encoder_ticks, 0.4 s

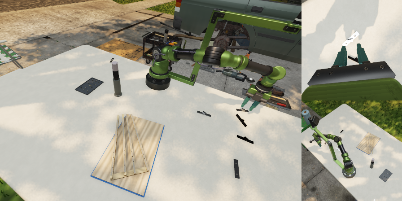R joints -64 68 64 64 -87 94 100, -23 552 52, 0 0 -100, 15 99 0, 32. Camera 721 275 562, -66 -29 -69, -47 88 8
1323,2826,2780,2778,1060,3114,3187,32

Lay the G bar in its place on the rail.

1320,2834,2776,2783,1060,3101,3199,32
